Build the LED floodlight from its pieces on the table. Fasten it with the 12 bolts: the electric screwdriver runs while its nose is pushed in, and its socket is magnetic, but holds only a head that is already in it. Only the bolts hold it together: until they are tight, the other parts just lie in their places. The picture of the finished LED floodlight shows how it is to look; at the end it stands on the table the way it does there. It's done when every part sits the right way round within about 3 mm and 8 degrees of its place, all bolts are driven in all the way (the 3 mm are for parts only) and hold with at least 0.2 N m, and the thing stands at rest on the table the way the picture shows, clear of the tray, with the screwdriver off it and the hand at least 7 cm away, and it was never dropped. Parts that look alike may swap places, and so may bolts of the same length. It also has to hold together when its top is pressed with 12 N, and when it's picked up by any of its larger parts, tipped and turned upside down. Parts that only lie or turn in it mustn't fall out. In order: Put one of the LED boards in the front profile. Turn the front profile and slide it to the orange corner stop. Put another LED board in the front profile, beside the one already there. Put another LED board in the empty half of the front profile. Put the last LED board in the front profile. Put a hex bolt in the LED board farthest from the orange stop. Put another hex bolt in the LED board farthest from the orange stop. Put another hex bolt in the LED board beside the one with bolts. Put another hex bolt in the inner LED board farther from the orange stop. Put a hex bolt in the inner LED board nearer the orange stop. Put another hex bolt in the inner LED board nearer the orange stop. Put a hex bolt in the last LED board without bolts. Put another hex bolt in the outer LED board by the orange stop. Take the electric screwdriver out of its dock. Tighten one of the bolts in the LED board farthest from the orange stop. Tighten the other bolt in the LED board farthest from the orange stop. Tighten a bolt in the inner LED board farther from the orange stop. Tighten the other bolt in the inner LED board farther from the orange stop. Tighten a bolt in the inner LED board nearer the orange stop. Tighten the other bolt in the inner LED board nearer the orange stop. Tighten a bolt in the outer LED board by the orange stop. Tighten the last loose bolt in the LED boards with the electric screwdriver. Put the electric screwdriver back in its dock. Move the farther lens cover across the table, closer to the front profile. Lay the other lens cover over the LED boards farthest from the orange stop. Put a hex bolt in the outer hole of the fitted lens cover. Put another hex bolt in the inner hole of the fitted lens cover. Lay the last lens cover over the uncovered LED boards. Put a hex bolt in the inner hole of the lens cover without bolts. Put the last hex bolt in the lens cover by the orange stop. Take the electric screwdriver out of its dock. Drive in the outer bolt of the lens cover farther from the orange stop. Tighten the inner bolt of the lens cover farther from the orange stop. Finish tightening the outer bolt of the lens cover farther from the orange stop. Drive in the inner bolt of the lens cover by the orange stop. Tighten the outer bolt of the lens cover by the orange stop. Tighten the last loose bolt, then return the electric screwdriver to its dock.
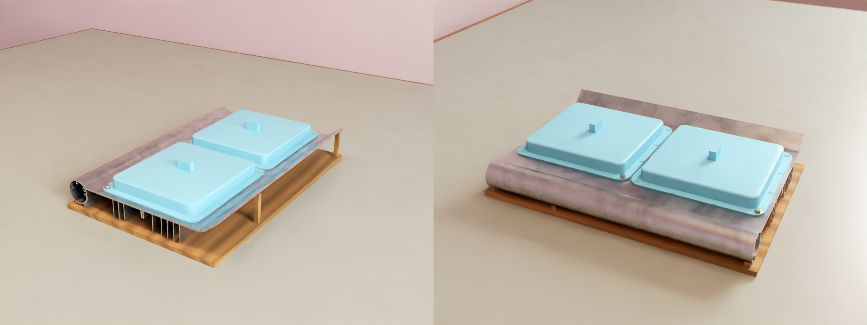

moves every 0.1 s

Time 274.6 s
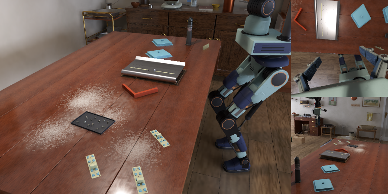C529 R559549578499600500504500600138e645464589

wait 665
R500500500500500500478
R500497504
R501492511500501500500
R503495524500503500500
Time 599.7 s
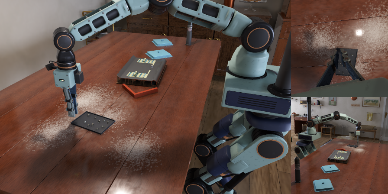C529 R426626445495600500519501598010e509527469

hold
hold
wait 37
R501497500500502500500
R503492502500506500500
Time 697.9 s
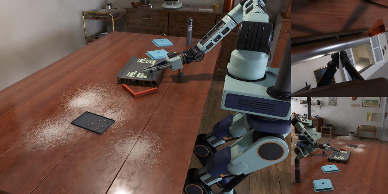C529 R500626541405527483517500402006e625541544

hold
hold
hold
hold
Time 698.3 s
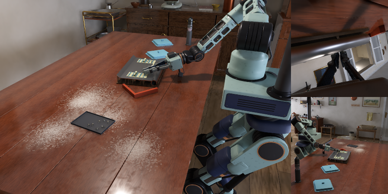C529 R500626541405527483518500402006e625541544

hold
hold
hold
hold
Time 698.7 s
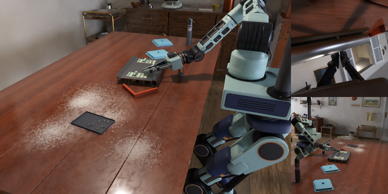C529 R500626541405527483518500402006e625541544

hold
hold
hold
hold
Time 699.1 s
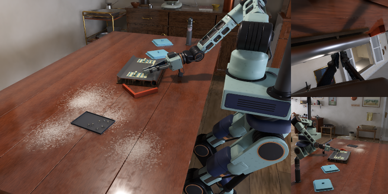C529 R500626541405527483518500402006e625541544

hold
R500501500500500499504
hold
R501496499
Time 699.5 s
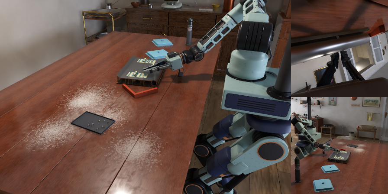C529 R500626541405528483517500402010e624541544

R503488499500499500500
R498481492502494500500
R485478479506487499500
R474482467509481499500
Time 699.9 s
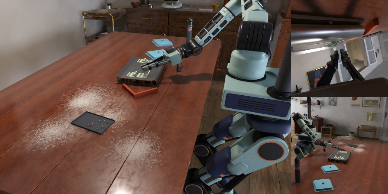C529 R498619537408530476527504404010e620532543

R470489459510477499500
R472497457511476499490
R475500455511474499500
R477502453511473499500
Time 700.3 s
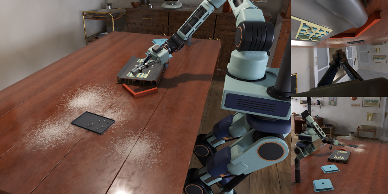C529 R486616518422537450559517421000e596523543

R480505452512473499500
R482507451512473500500
R485508450513471500500
R487508451513470499500
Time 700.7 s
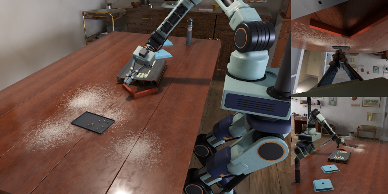C529 R477619497449549430586528457000e571519538

R488508452514469499500
R489508453515468500500e446495467
R490508454516468501500
R490508455516469501500
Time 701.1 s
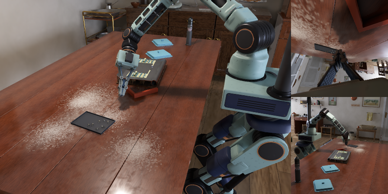C529 R471624474489568428594531515000e546517524

R490506455517469501500
R489505455518468502500
R488503456518469503500
R485502455519470505500
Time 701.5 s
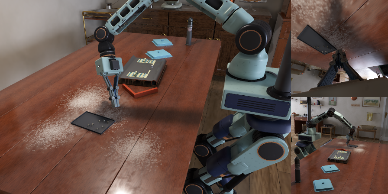C529 R465626456517585451574522564000e527515501

R483501455519470506500
R482500454519472507500
R482502455518475508500
R485506461514480508500
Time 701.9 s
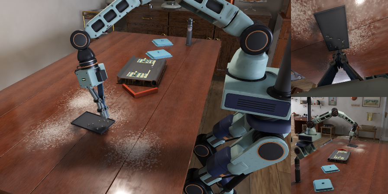C529 R457626436522596484540506591000e516516474

R490512473509487506500
R495515486505493504500
R499514493
R500511498
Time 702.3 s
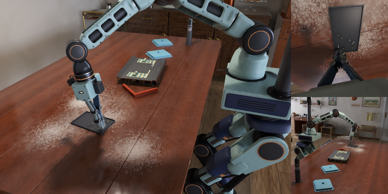C529 R455632431519598493531501595000e513520463

R500506500500500500500
R500503501
hold
hold
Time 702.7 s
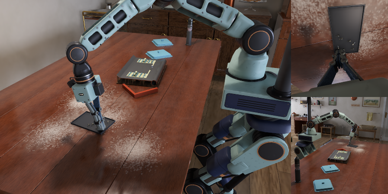C529 R455633431519598493531501595000e512521463

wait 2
R499500500
R498501500
R497502501
R496501501
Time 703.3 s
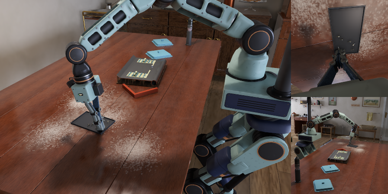C529 R454633431519598493531501595000e512522463

R495500501
R495500501
R495500501
R495500501
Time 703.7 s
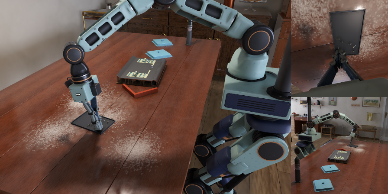C529 R452633432519598493531501595000e511523463

R496500501
hold
hold
hold
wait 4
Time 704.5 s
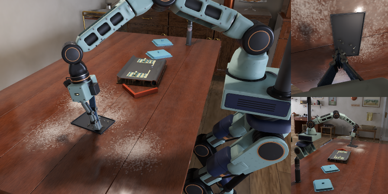C529 R451633432519598493531501595000e511524462

R499495500501501501500
R499487500502501502500e505490502
R496483502503503506500
R490483504504505511514
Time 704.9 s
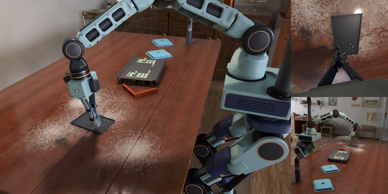C529 R450629432515599495533500594000e513520463

R488488504504506513510
R488495503504506513500
R492499503503504509500
hold
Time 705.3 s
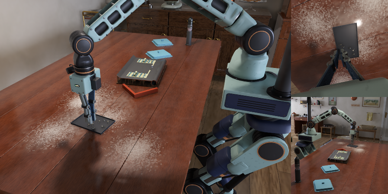C529 R445626434498600500540500592010e518511460

hold
hold
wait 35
R500500500500499500500
R500497500500495500500
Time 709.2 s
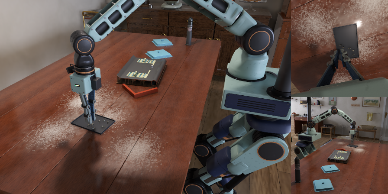C529 R445626434497600501541500591010e518511460

R501495501501489500500
R503494501501480500500
R504496501501472499500
R504497501500468499500
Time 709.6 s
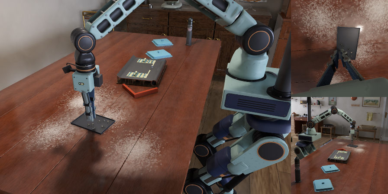C529 R446624434497600501519499598010e518510462

R504499501500466499500
R504498501500465499500
R505499501501465499500
R505499501501465499500
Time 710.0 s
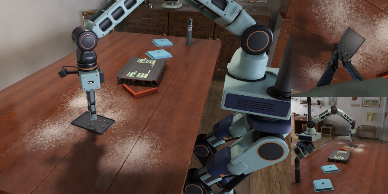C529 R447623435498600501468499595010e519510467

R505499500500465499500
R504499500500466499500e498505514
R504500501500465499500
R505500501500465499500
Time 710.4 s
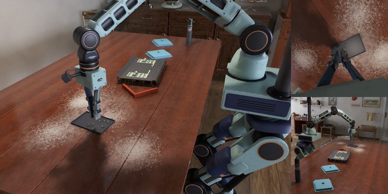C529 R450623435499600501420499560010e518511472

R505500500500465499500
R505500500500465499500
R505500501500465499500
R505500501499466499500
